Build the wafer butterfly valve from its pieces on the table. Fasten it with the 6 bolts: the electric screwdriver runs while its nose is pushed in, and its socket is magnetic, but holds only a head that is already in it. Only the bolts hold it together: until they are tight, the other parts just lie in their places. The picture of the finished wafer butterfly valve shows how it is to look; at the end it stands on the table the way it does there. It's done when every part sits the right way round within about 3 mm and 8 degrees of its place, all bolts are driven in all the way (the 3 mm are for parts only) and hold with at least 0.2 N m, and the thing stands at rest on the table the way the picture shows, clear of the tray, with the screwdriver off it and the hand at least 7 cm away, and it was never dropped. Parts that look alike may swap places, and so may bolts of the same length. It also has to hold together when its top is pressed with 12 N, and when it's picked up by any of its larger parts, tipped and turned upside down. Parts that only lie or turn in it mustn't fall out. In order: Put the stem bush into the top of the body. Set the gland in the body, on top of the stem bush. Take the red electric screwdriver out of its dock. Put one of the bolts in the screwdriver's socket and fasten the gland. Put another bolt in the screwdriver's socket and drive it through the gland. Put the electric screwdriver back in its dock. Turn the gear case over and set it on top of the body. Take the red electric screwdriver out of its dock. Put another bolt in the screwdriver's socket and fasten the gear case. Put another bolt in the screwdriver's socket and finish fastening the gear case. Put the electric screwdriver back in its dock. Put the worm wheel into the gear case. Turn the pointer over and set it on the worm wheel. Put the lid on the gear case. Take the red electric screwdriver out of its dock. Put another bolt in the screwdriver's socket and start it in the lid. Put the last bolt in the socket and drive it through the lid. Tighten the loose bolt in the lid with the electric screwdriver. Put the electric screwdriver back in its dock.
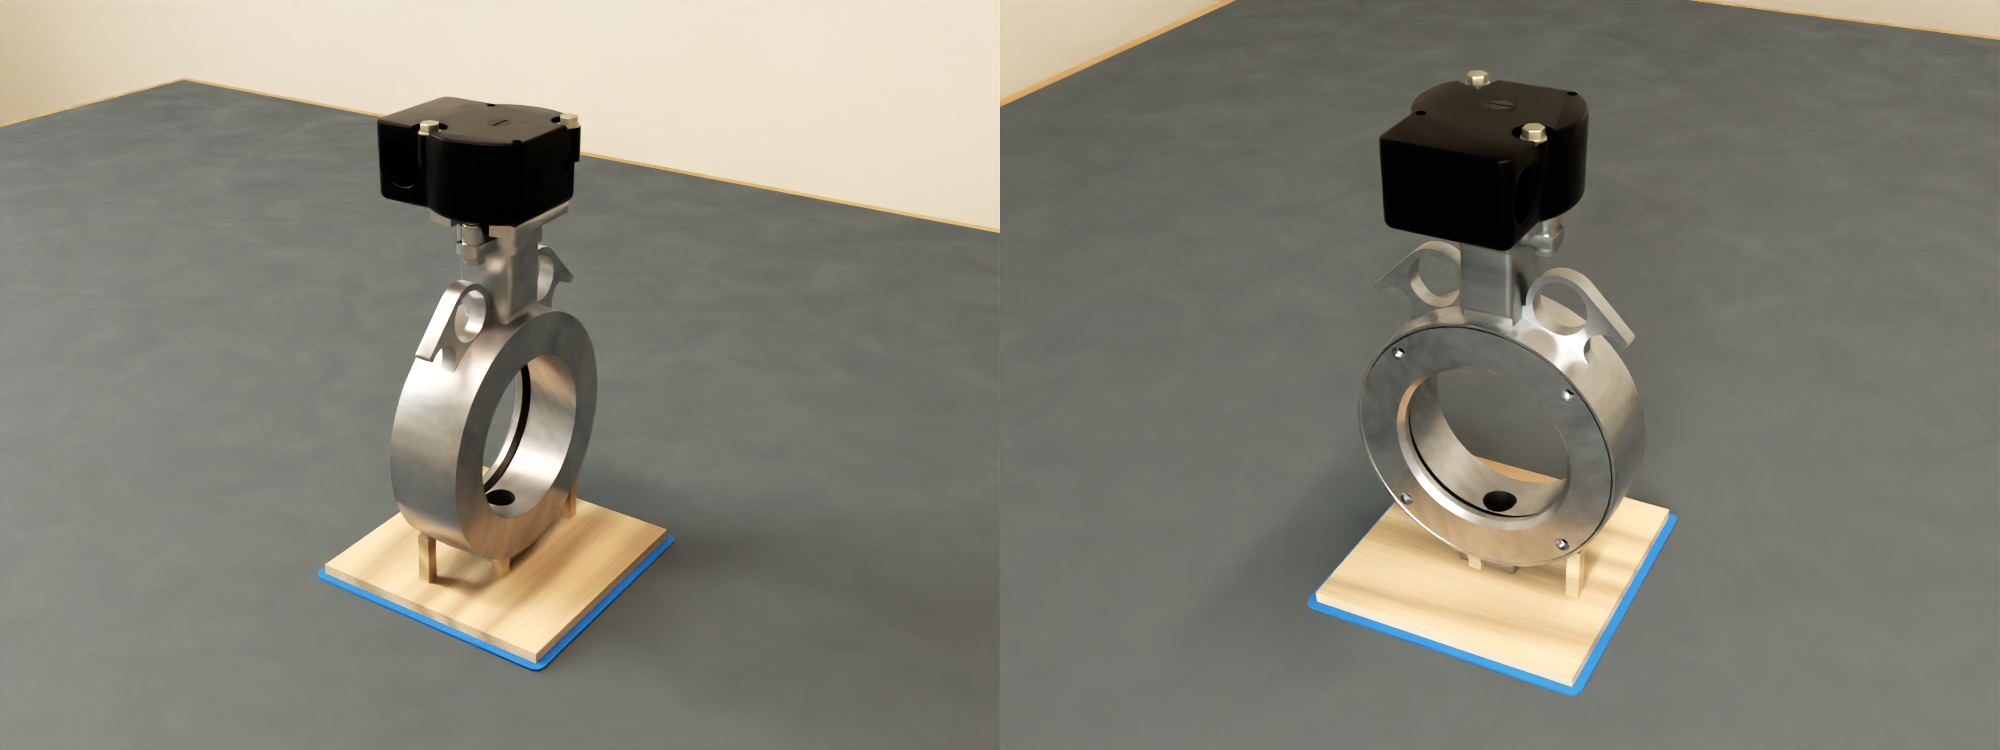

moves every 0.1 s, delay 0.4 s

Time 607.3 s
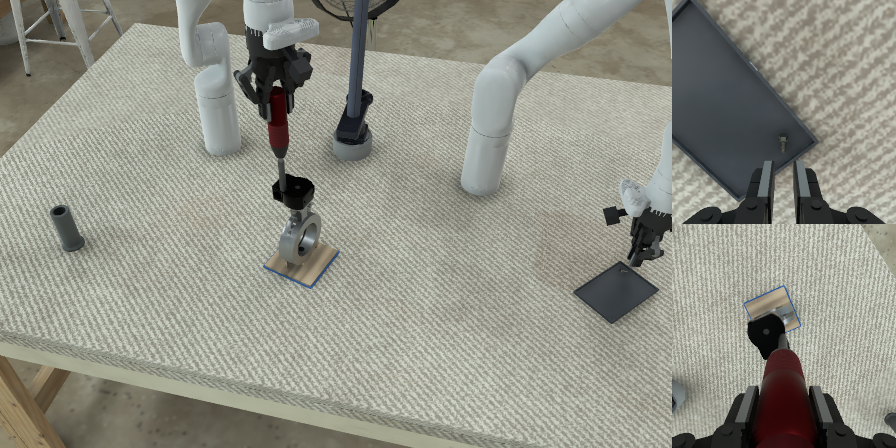C544 R476647472501600498420499440035e439573543 L655732465500600499510501599013e642587508

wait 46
L500500500500500500495
R501501500 L499502500
R501499500 L497504500
R501496500 L493507501501499500500
R500491500 L491509501
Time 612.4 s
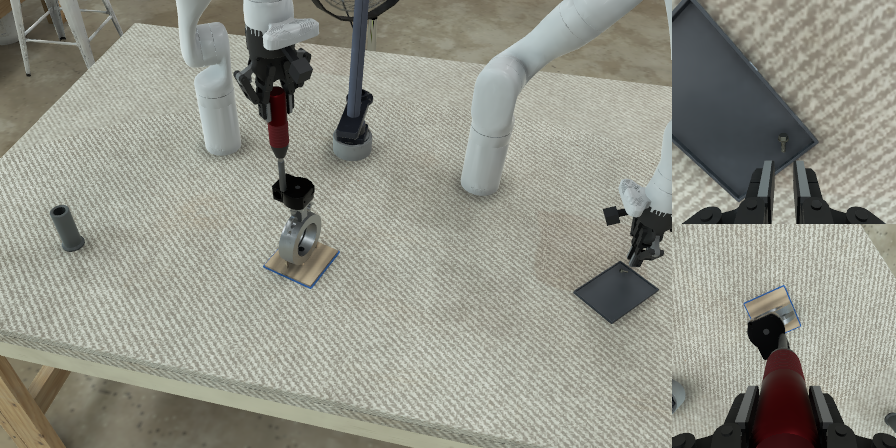C544 R476647472501600498420499440035e439573543 L655732465500600499510501599013e642587508

R500488500 L492510500
R500487500 L496509500
R501494500 L498507500
L499504500
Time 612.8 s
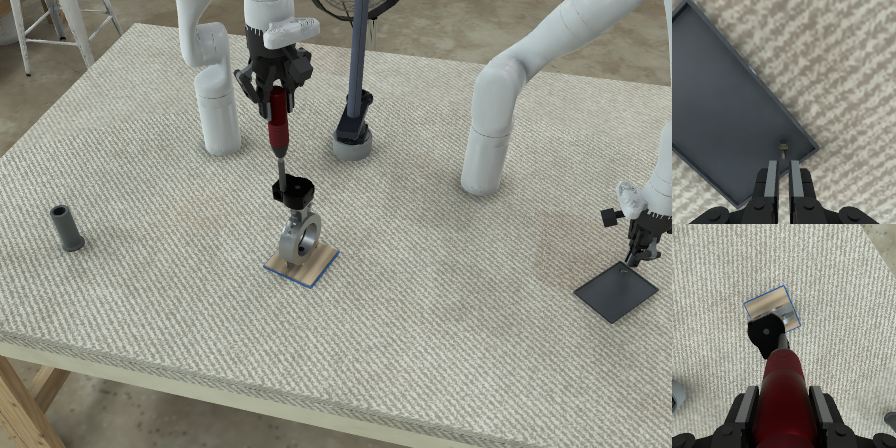C544 R476646472501600498420499440035e439573543 L653734465500600500509500600007e642588505

L500502500
hold
hold
hold
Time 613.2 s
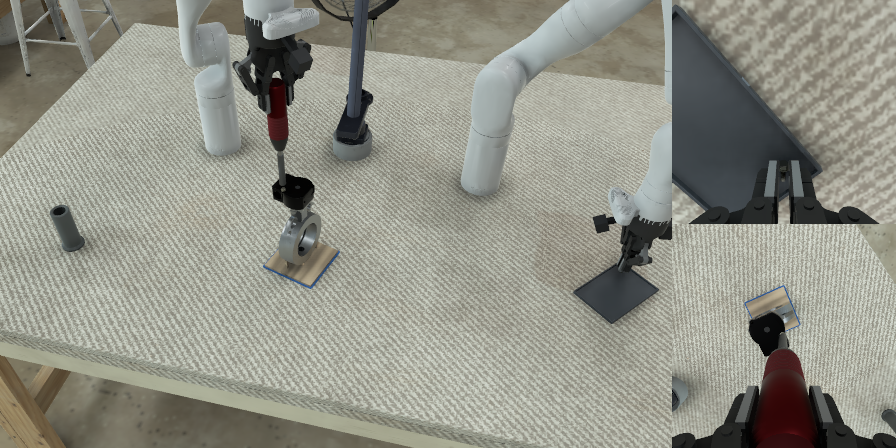C544 R476643472501600498420499440035e439574542 L652738465500600500509500600007e642589503

hold
L500500500
L500501500
L500502500
L499503500
L500503500
L500504500500500500497
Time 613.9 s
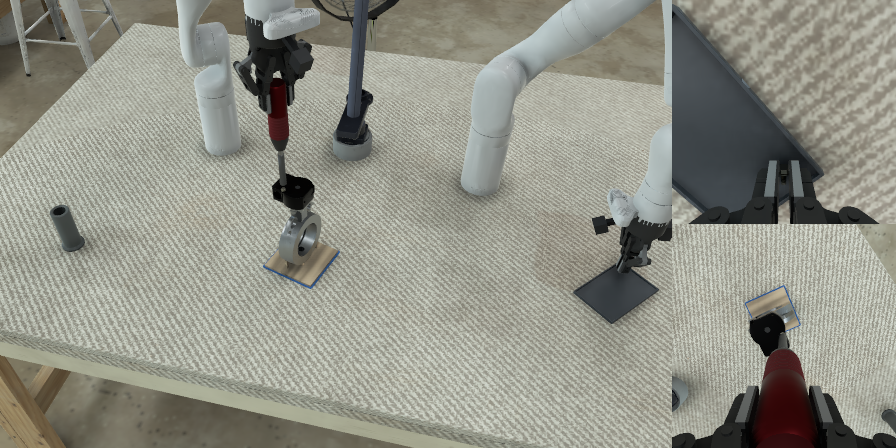C544 R476643472501600497420499440035e439573542 L652738465500600500509500600007e642589502

hold
hold
L499503500500500500508
L497503498
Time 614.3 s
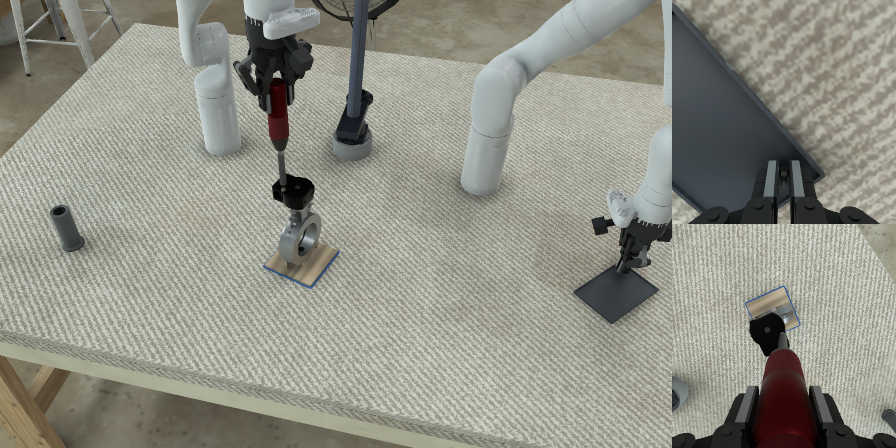C544 R476643472501600497420499440035e439573542 L652739465500600500509500600008e643590502

L495503495
L494503493
L494503493
L494503494
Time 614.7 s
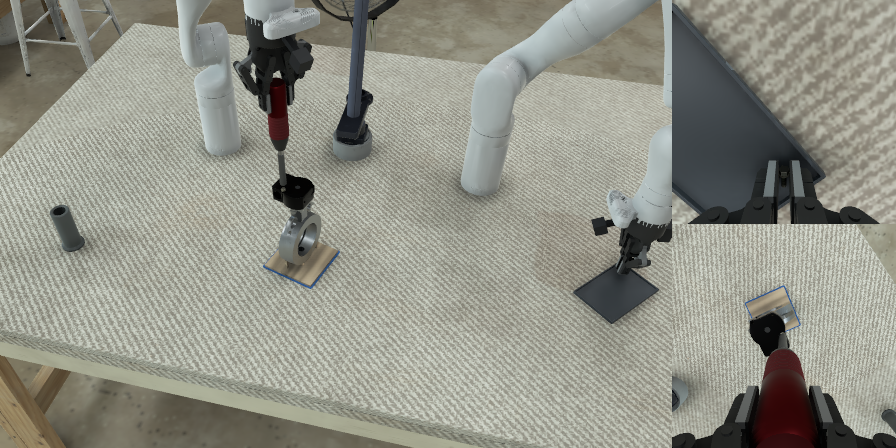C544 R476643472501600497420499440035e439573542 L652739465501600500509500600007e642589501

L494503494
hold
L498503498
hold
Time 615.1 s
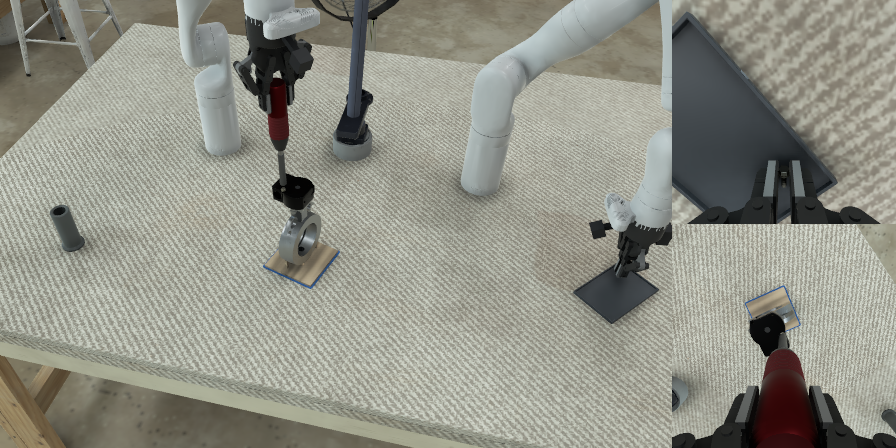C544 R476643472501600497420499440035e439573542 L650739463501600500509500600008e641590499

hold
Le506503502
L499502500
L499501501
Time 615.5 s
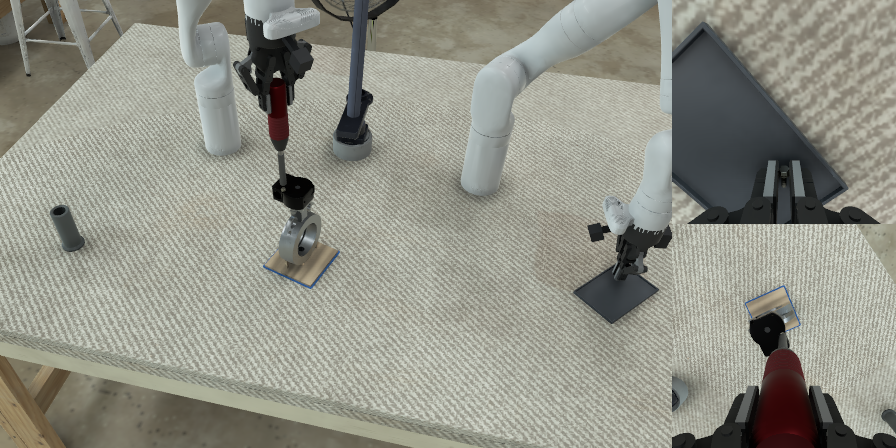C544 R476643472501600497420499440035e439573542 L649739461501600500509500600008e641590498

L500497501500500500515
L502493501500500500505
L506488499
L509486499
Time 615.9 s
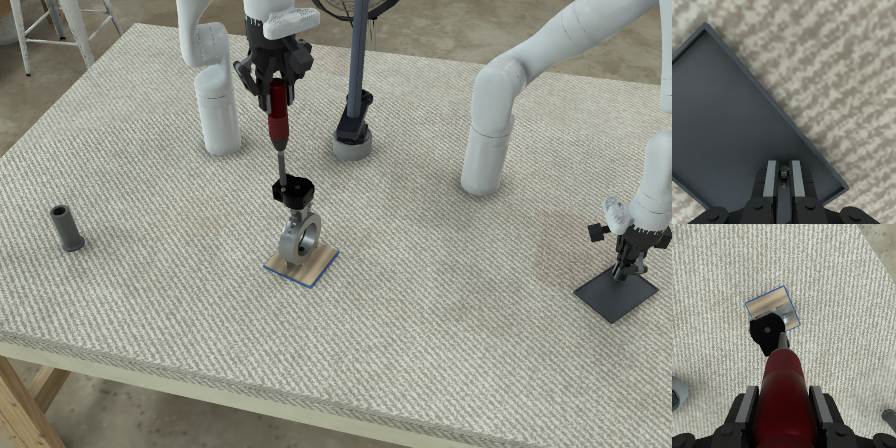C544 R476643472501600497420499440035e439573542 L649739461501600500509500600008e642590499

L508487499
L506491500
L504495500
hold
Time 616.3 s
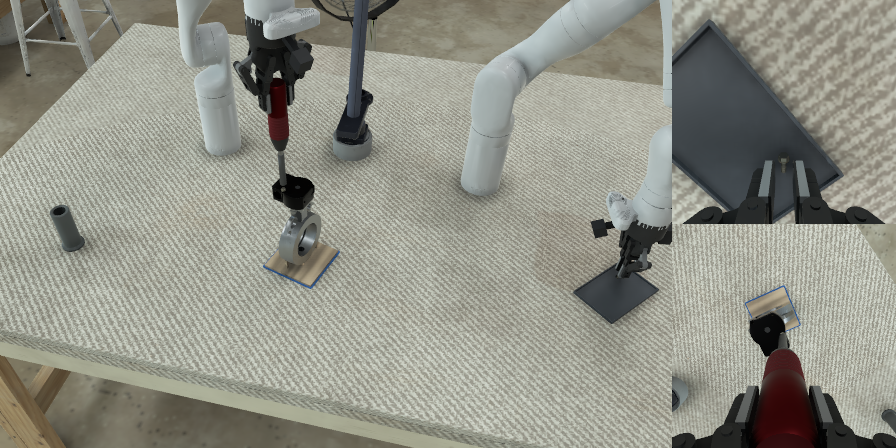C544 R476643472501600498420499440035e439573542 L651735461501600500509500600013e641588503

hold
hold
hold
hold
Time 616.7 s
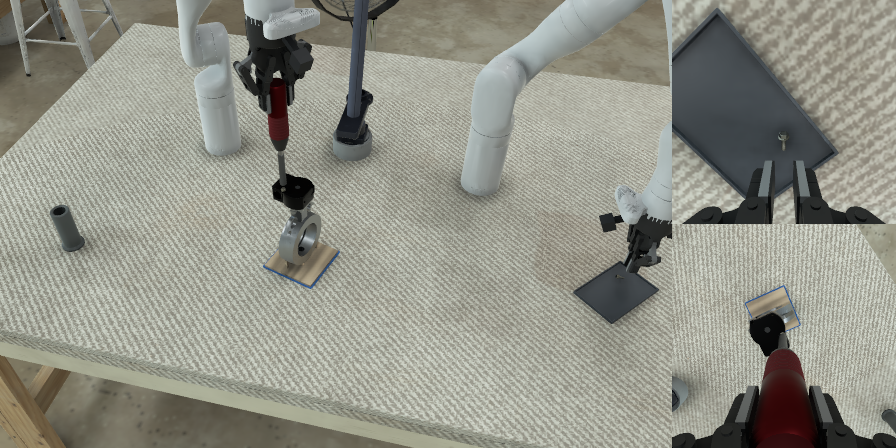C544 R476643472501600497420499440035e439573542 L652732461501600500509500600013e641587505

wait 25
L500501500
L500503500
L499506500
L499511500500501500500
L499515500
L499516501500501500500
L499513500
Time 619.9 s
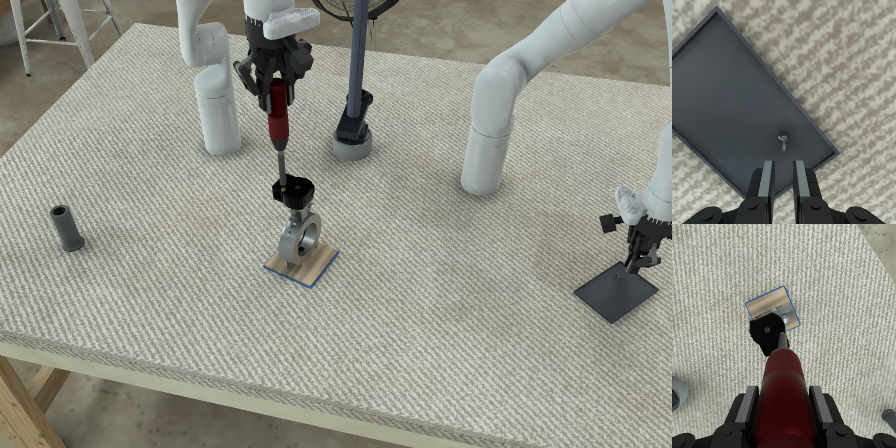C544 R476643472501600497420499440035e439573542 L652733461501600500509500600013e642588504

L499508500
L500504500
hold
hold
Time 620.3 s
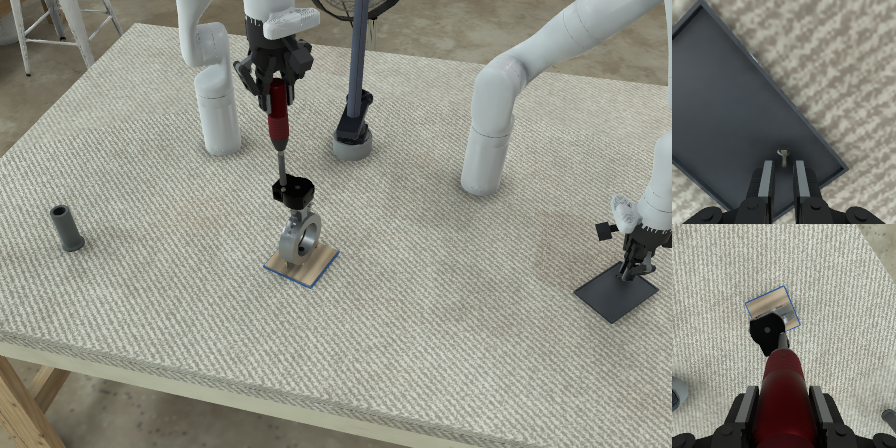C544 R476643472501600497420499440035e439573543 L652740461501600500511500599013e644591500

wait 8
L501501500500500500495
hold
L501501500500500500495
hold
L500501500500500500495
hold
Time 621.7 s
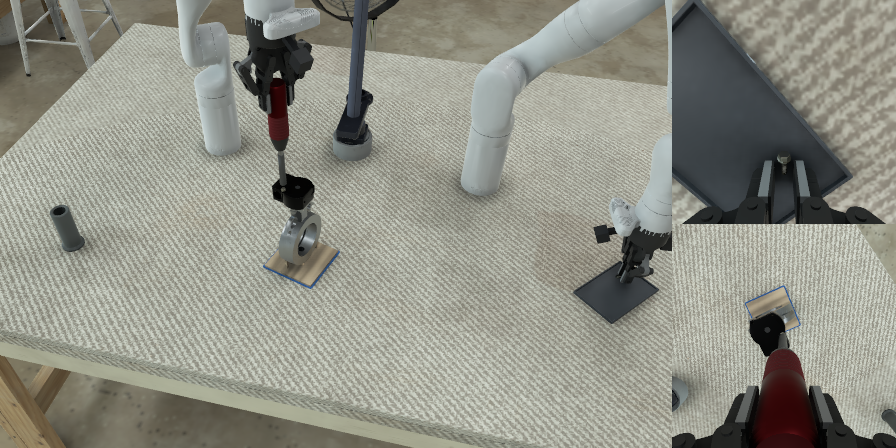C544 R476643472501600497420499440035e439573542 L652740461500600500511500599010e645592500

hold
hold
hold
hold
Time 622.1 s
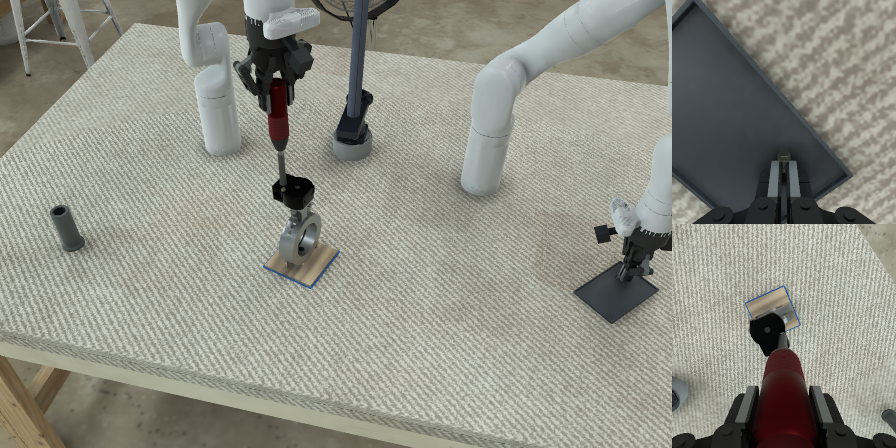C544 R476643472501600497420499440035e439573542 L652740461500600500511500599003e645592500

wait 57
R500497500 L500500501
R501493500 L500497501
R502489500499498499500 L500492501
R509487501497494497500 L498487499
R517488502495489495500 L494484499501500501500
R525494503492484493500 L483483499502502503500
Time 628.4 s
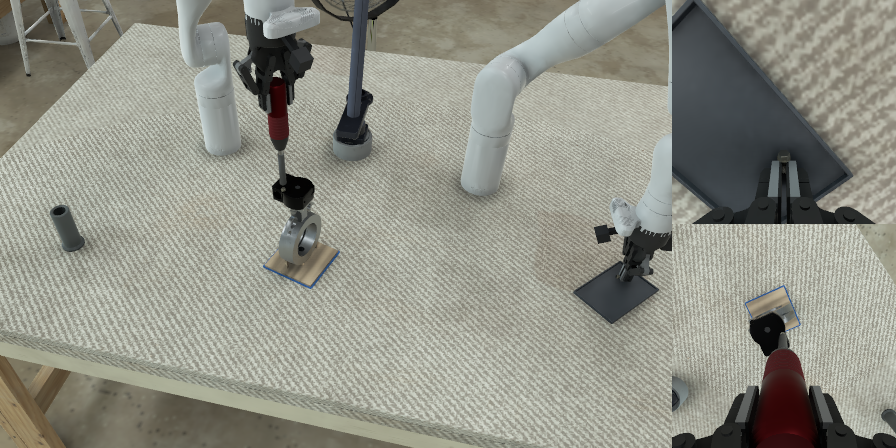C544 R476642472501600498420499440035e439574542 L652740461500600500511500599003e644592500

R529500503490480491500 L471483498504504505500
R529505502488479491500 L460487498505505507500
R527512503488480491500 L455489498506505508500
R523519503488481492500 L454491500506506509500
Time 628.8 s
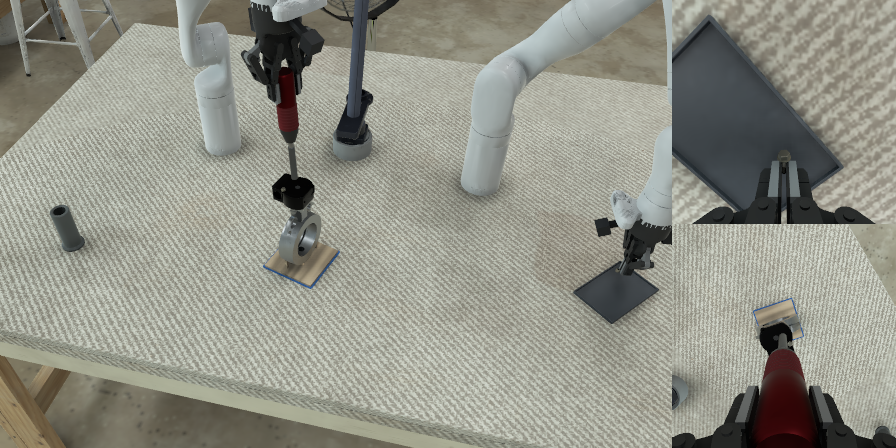C544 R483638473508599491430499428035e438572546 L649733461499600501512499599003e642588504

R519524502488483494500 L455492499505506509500
R517526502489485495500 L456493500505505509500
R513525501492489496500 L453492499505506509500
R510523500494493497500 L449491499506506510500
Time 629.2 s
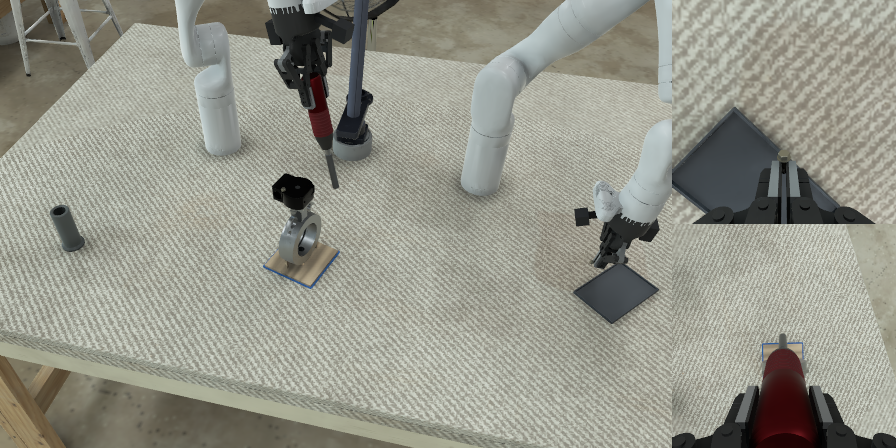C544 R495644474525595479454493411035e433569556 L630728460489599509520493598003e639587502

R506517498497496498500 L447490499506506510500
R504511498 L448491500505506510500
R501505497 L450491499504506510500
R501503499 L452492499504505510500
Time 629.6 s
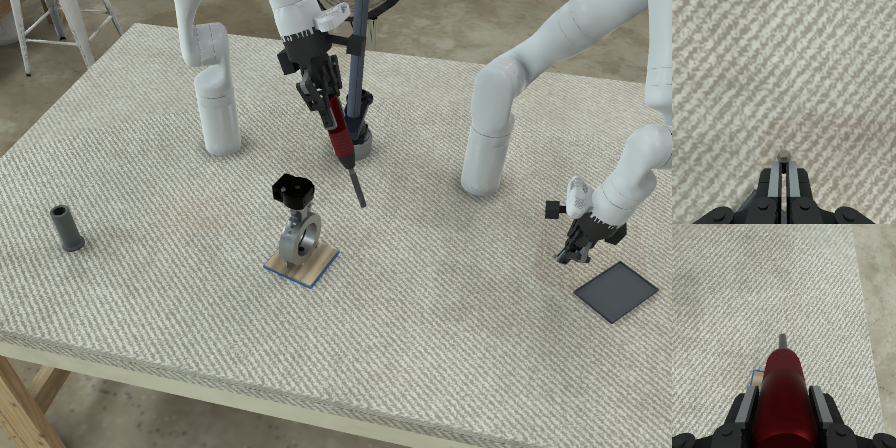C544 R502655474534590473469483406035e431569560 L610725460477596518530489595003e638589497

R500500500499500500500 L451491498505505510500
R500499500 L449490499505506511500
L448490499504506511500
L449490499504505511500
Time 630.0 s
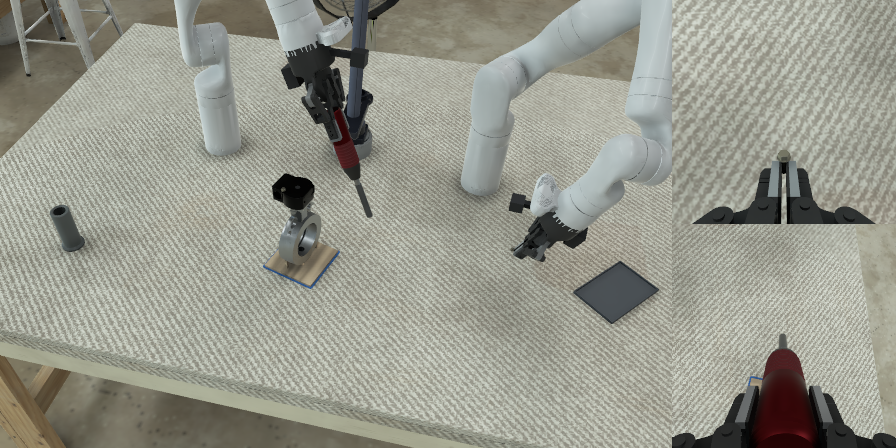C544 R503658473535590473471483406035e432569559 L588721460466590527539488591003e636592490

L449490499504505512500
L449490498504505512500
L448490498503504512500
R500499500500500499500 L448490498503504512500
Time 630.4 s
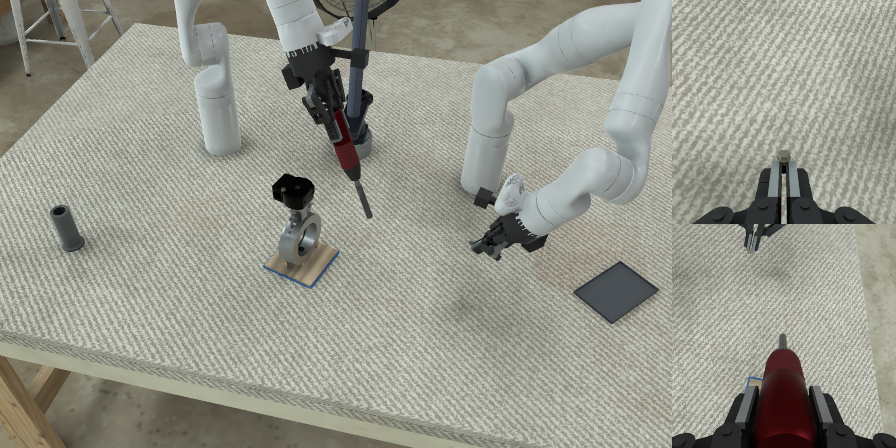C544 R503658473535590472471482406035e432569559 L566716459456582536549489587003e635598480

L449490499503504512500
L450490500503504511500
L457489500502503510500
L466489500502502508500
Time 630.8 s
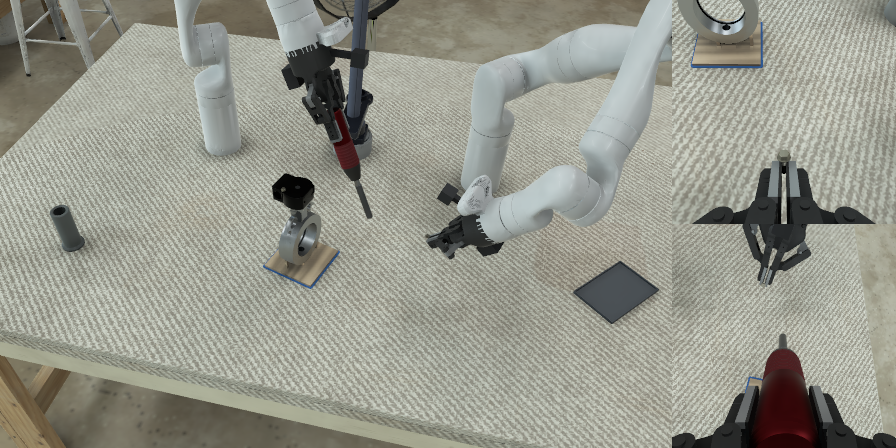C544 R503658473535589472471483406035e432569559 L544712458445572543556493582003e633607468

L478490499501501505500
L487491502500501503500
L494493501
hold
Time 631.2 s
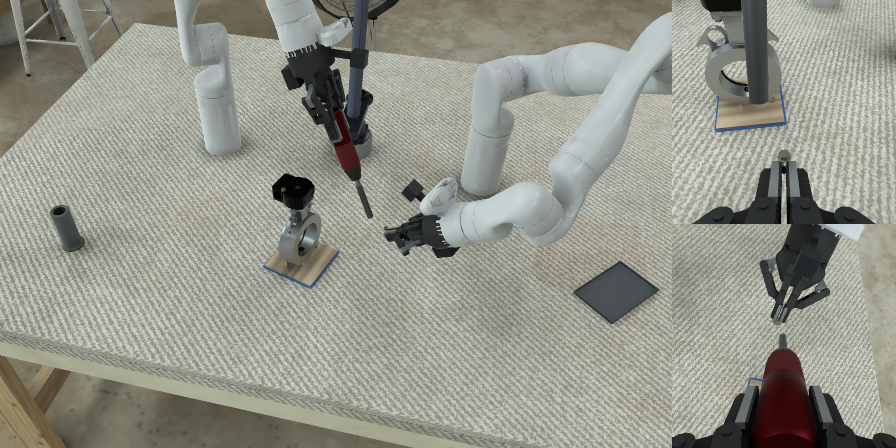C544 R503658473535589472471483406035e432569559 L526707458438562549561499579003e628615459

L501499499
hold
hold
hold
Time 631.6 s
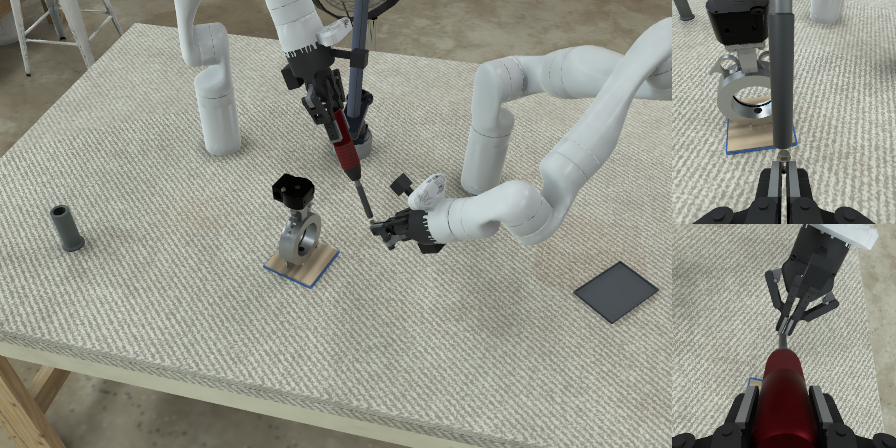C544 R503658473535589472471483406035e432569559 L522705459437560549562500578003e627615458

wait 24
L499498501501500500500
L499497501
L498496501
L498496501
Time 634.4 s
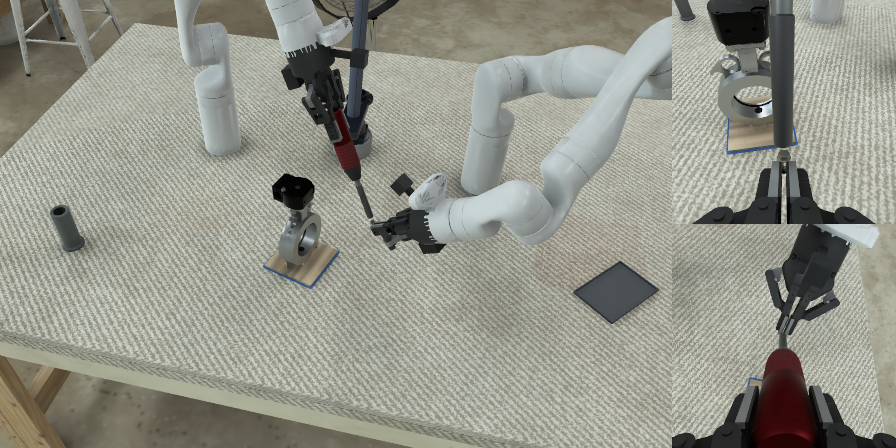C544 R503658473535589472471483406035e432569559 L522705459437560549562500579003e627615459

L498496501
hold
L500498500
L500498501
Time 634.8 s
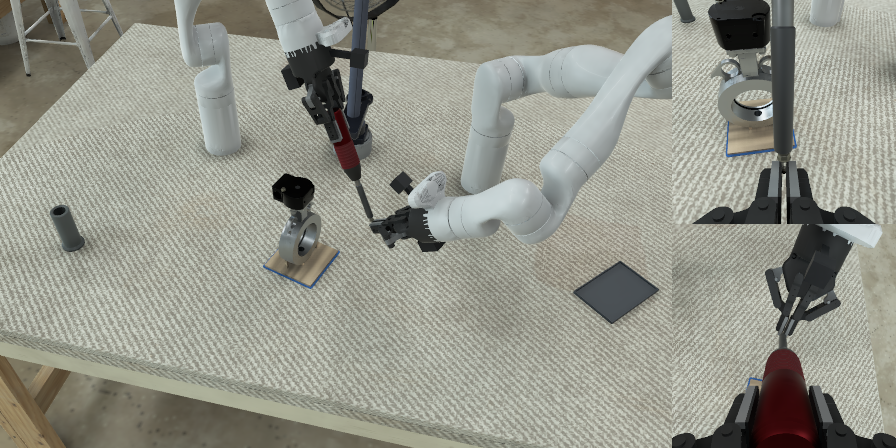C544 R503658473535589472471483406035e432569559 L521703459437560550562500579003e627614459

hold
L500499502
L499500501
L498500500
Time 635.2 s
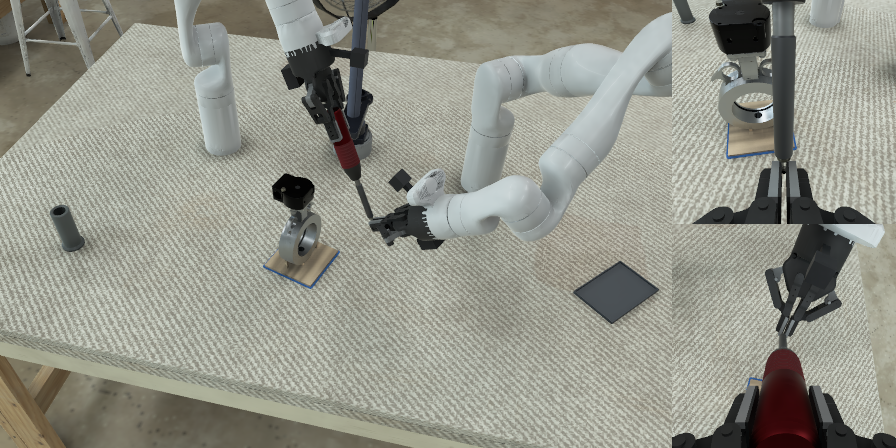C544 R503658473535589472471483406035e432569559 L521702459437560550562500579003e627614459

L497499499
R501500500500501499500 L499499498
R501500500502505498500 L500498498
R501500501504511497500 L501498499501499501500
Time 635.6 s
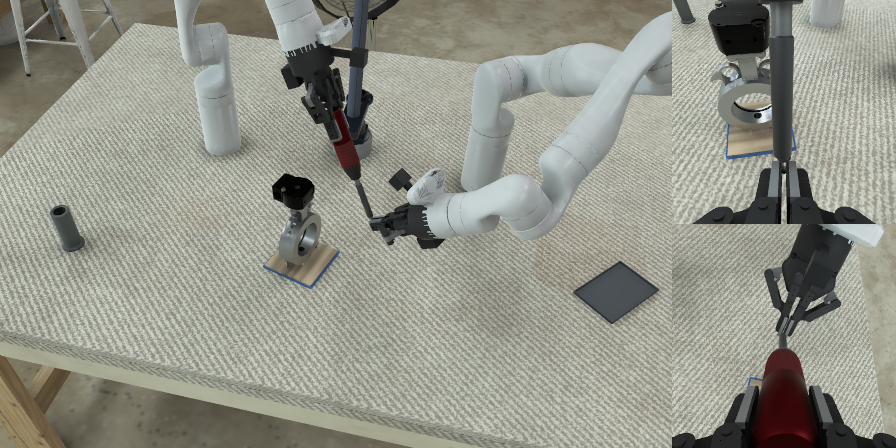C544 R503658473535590473471483406035e432569559 L521702459437560550562500579003e627614459

R500500500506517495500 L502498501
R500501500508521493500 L501499503
R500501499509524493500e506500502 L499499503500500500500
R500500500509525493500 L498500501
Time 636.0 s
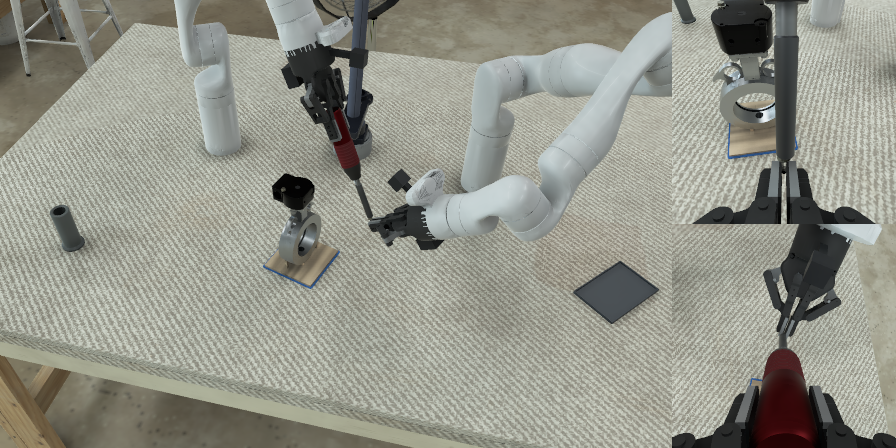C544 R503658473535589472462486408035e432569559 L521702459437560550562499579003e627614459

R500499500509525493500e510500507
R500499499509526492500 L499500499
R500499500509527492500e512500507 L500499498
R500499500509527492500
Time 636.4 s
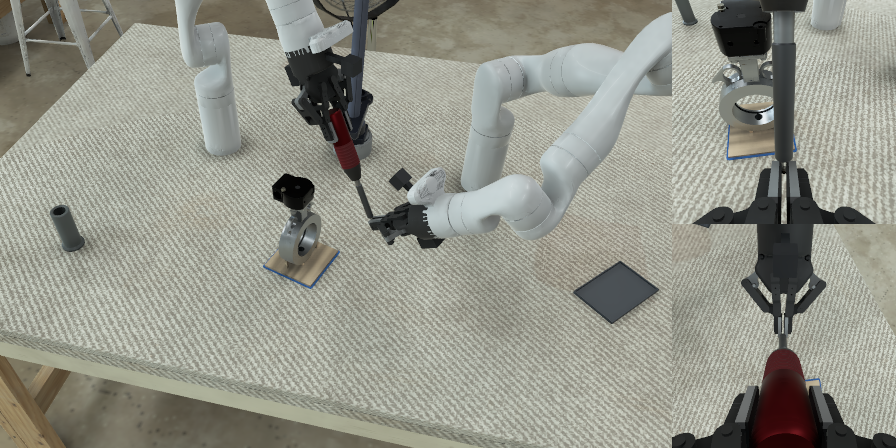C544 R502658474534590472433502426035e433569560 L521702460437560550561499579003e627614459

R500499500510527492500e512500506
R501499500510526493500 L501499501
R501499501509525493500
R500499500507520494500 L500500500
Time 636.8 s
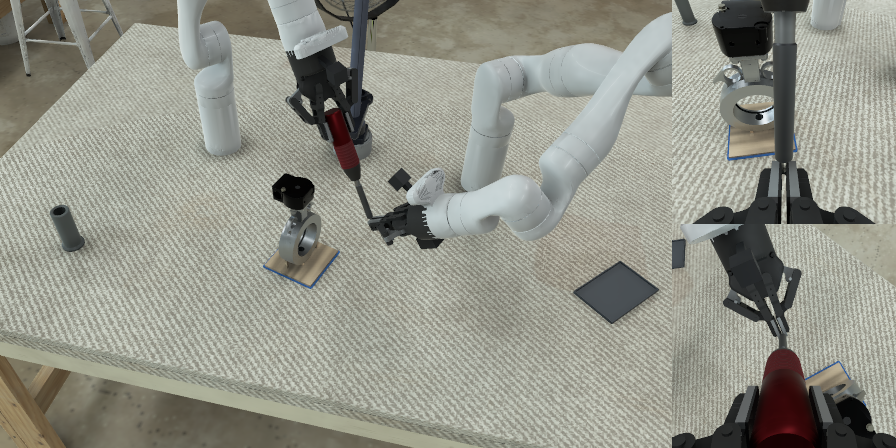C544 R502659474534590471412519457035e437569563 L521702459437560550562499579003e627614459

R499499499503506498500
R500499500497492502500
R500500501494484504500
R500499500494484504500 L500499500
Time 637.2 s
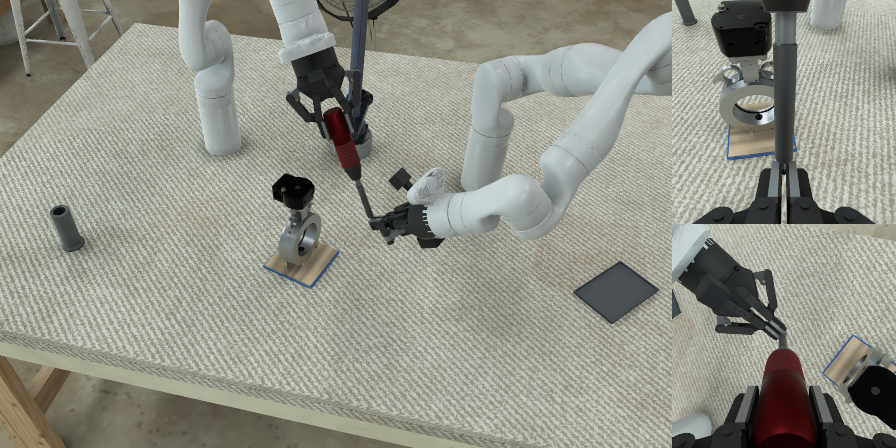C544 R502659474533590471405531490035e440569564 L521702459437560550561499579003e627614459

R500499500497490503500
hold
hold
hold
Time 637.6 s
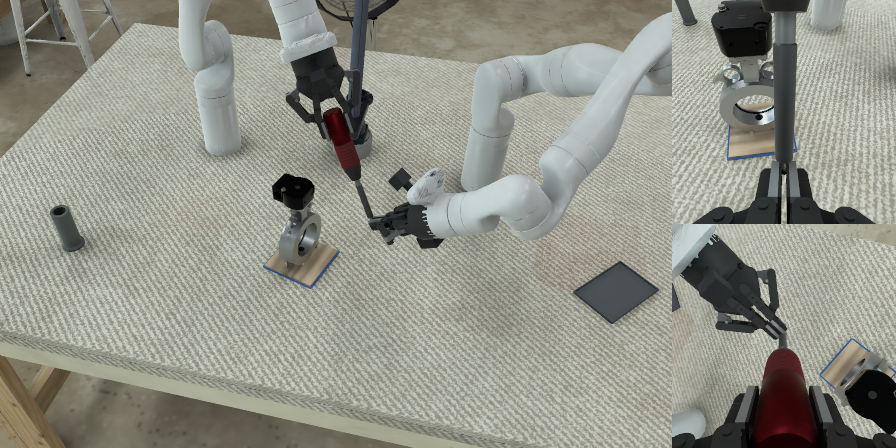C544 R502659474533590472407526476035e440569563 L521702459437560550561499579003e627614459

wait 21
L500500500500500500514
L500500500500500500509
hold
hold
hold
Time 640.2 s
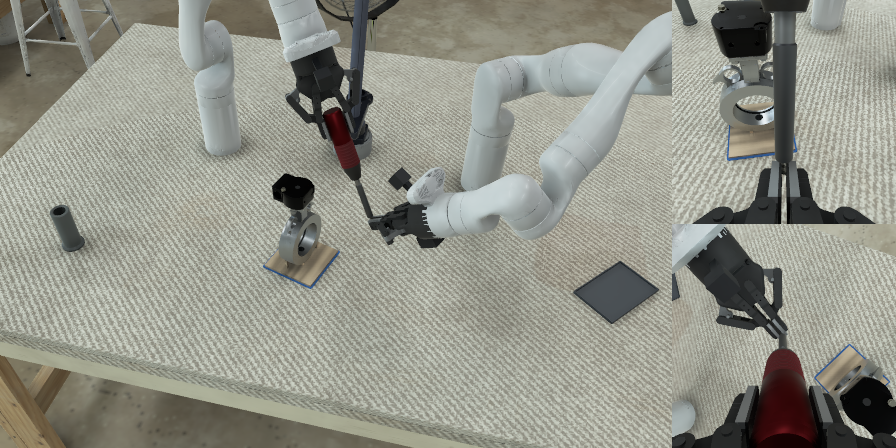C544 R502659474533590471407525473035e439569563 L521702459437560550561499579003e627614459

hold
hold
hold
hold
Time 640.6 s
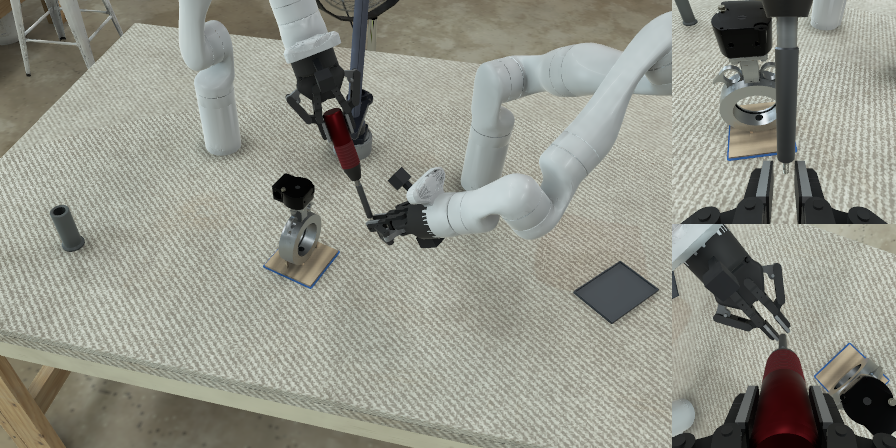C544 R502659474533590472407525473035e440569563 L521702459437560549561499579015e627614459

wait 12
R499498500
R499497500 L501500499
R498493501 L504500497
R496488502 L508500494e502499501
R492481504501499502500 L515500492
R490477505502497505500 L521499491500500500515
R489475504504496508500e510502495 L528500491
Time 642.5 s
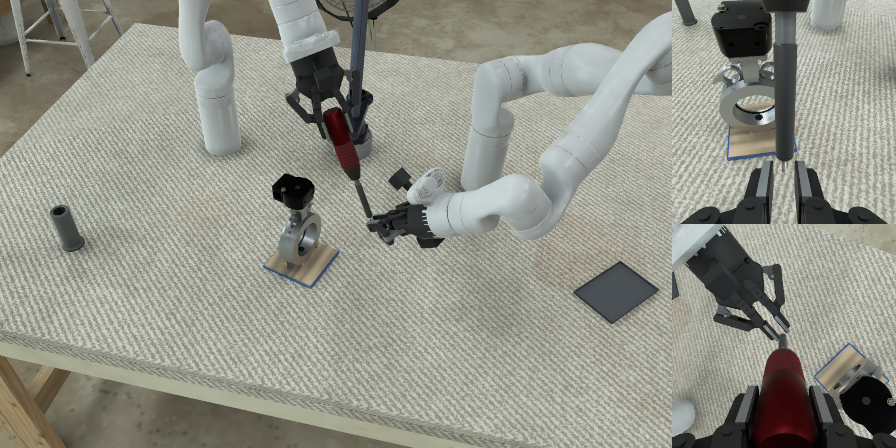C544 R502658474533590472407525473035e439569564 L521702459437560550561499579015e627614460

R488477503506495510500 L532500492
R488480502507494512500 L533501494
R488483500508493513500 L531501496
R488485499508493513500 L530501496
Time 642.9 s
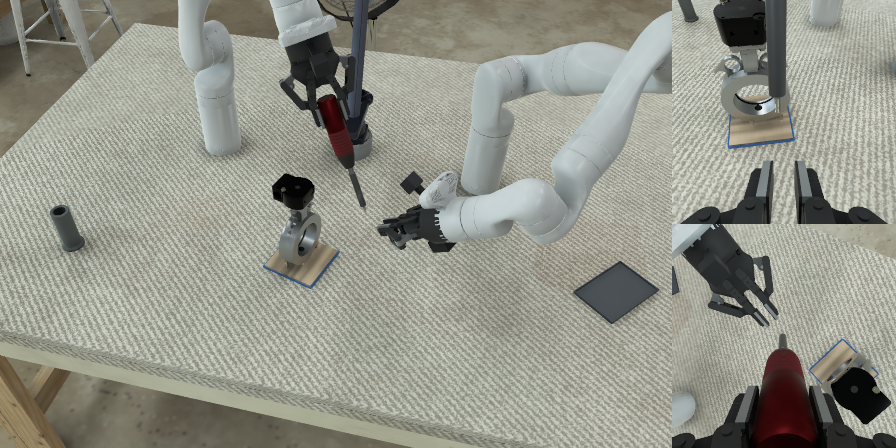C544 R498650476529592475407521470035e440569564 L529701456437560549561500579015e632614462

R489490499508493512500 L529500496
R490494499508494511500 L528500497
R493503500506495508500 L519500499
R496508500503498504500 L509501499
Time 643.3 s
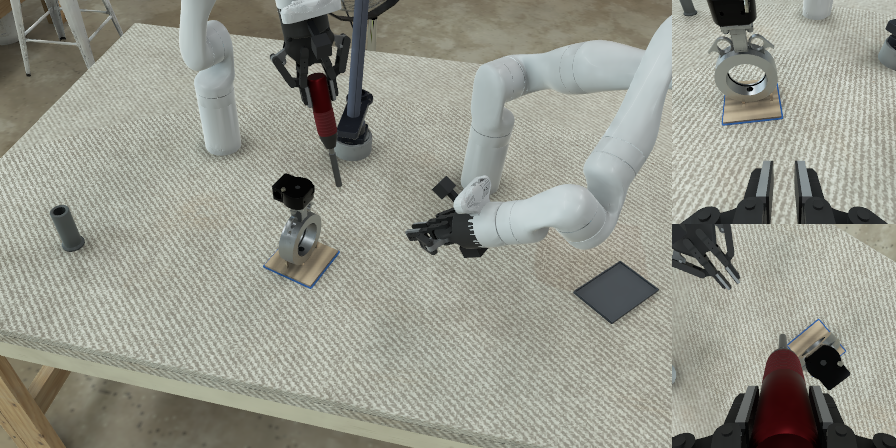C544 R493641476514598487407508463035e449572555 L542702453436560549561500579025e639614466

R499508500 L502500500
hold
R500500501
hold
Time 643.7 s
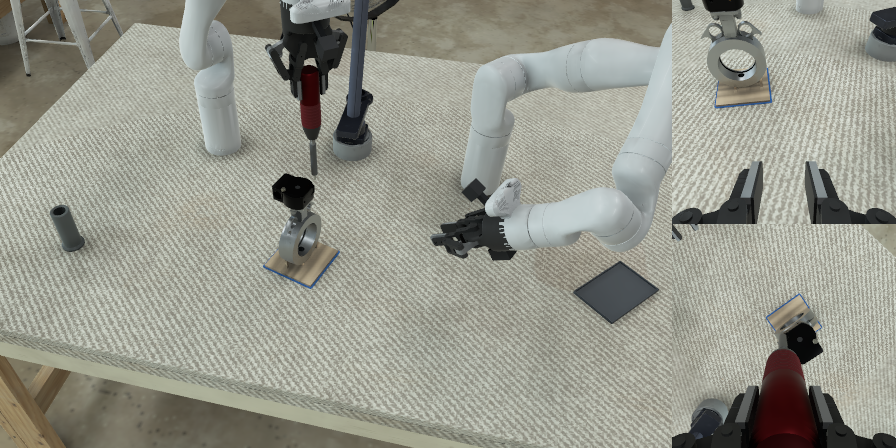C544 R489640476501600497410499456035e455575548 L552702452436560549561500579030e643615469

R500499500
hold
hold
hold
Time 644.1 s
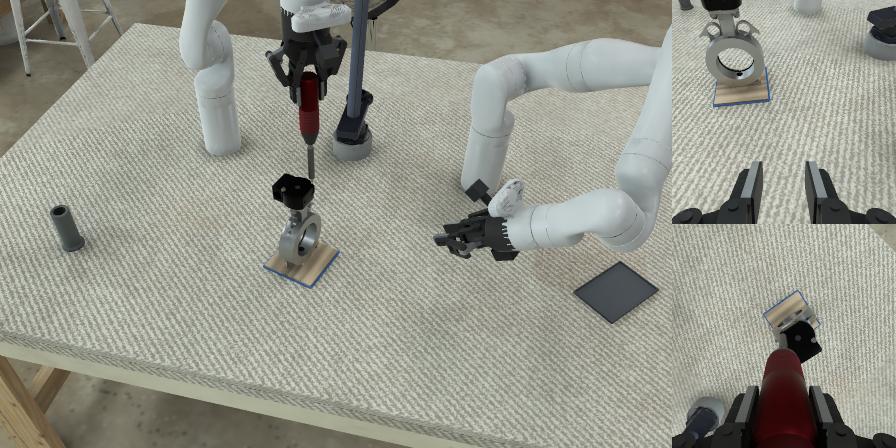C544 R489642476500600497410499457035e455575548 L553702452437560549561500579030e643615469

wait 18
R500501500
R500502500
R500503501
R500502501
hold
hold
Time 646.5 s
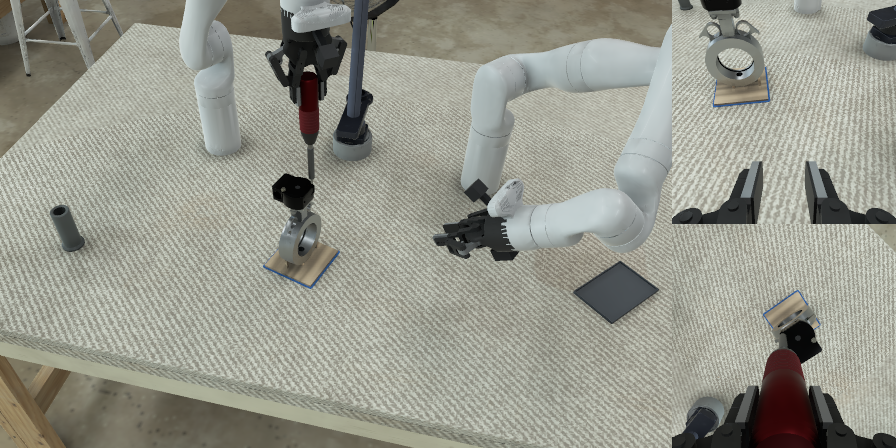C544 R489642476501600497410499457035e455575548 L552702452437560549561500579030e643615469

hold
hold
hold
hold
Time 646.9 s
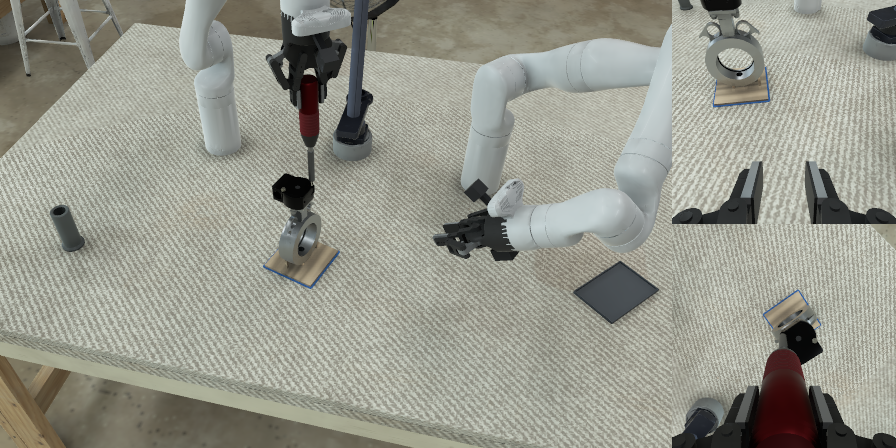C544 R489644476501600497410499457035e455575548 L552702452437560549561500579030e643615469

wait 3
R500500499
R500502499
R500503500
R500502501
R500501500500499501500
R501501500
R500503500
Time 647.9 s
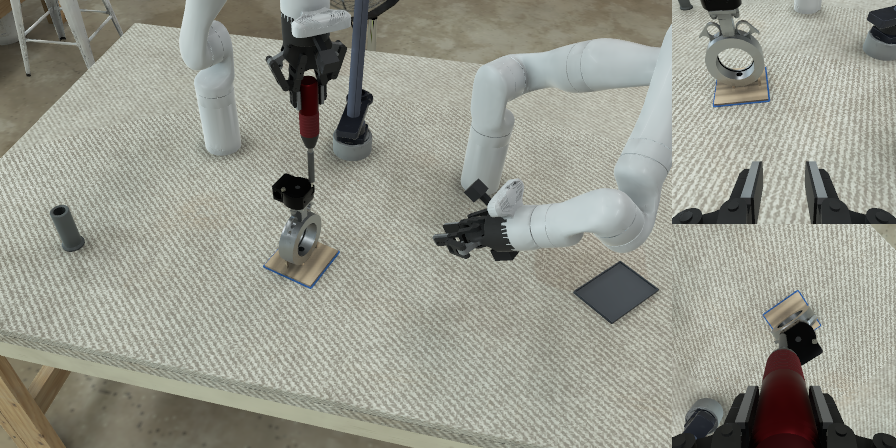C544 R489645476500600497410499457035e455575548 L552702452437560549561500579030e643615469

R500502500
R499502500
R500503500
R499503500
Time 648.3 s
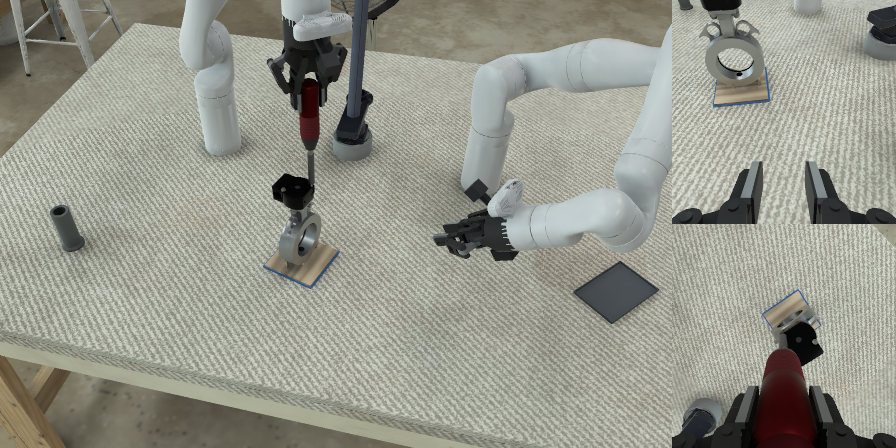C544 R490646476500600497410499456035e455575548 L552702452437560549561500579030e643615469

hold
hold
hold
hold
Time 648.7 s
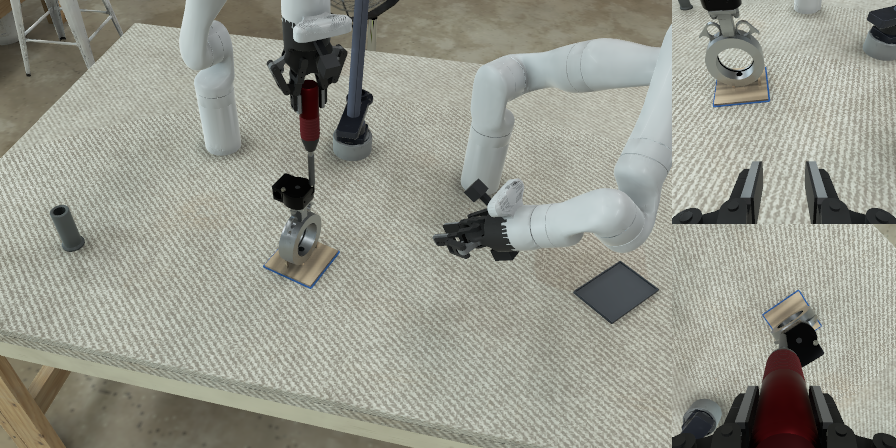C544 R490646476500600497410499456035e455575548 L552702452437560549561500579030e643615469

hold
Re490499494
hold
hold
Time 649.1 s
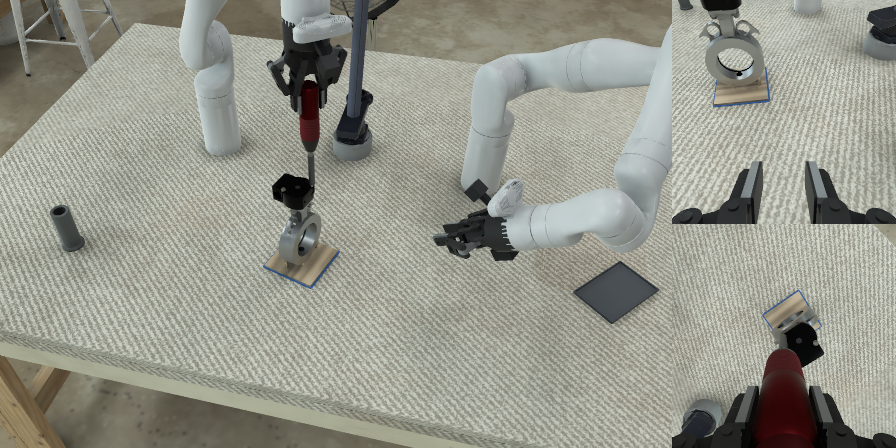C544 R490646476500600497410499456035e455575548 L552702452437560549561500579030e643615469

hold
hold
R500502500
R501501501
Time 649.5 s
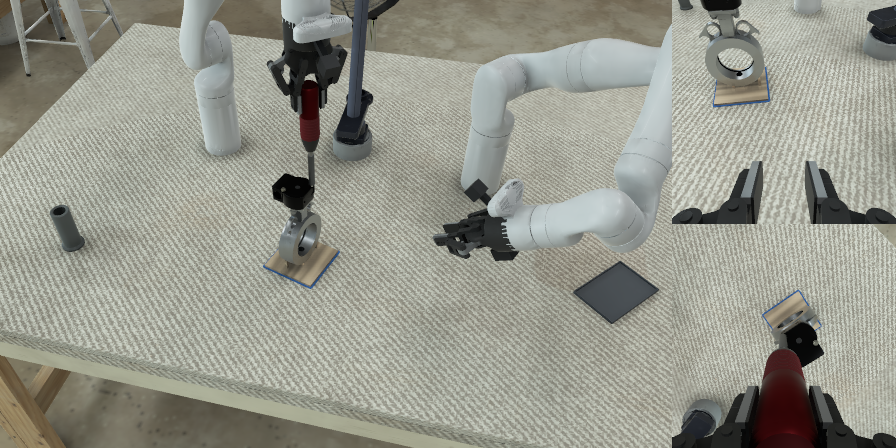C544 R490646476500600497410499456035e452575546 L552702452437560549561500579030e643615469

hold
hold
R501502501
hold
hold
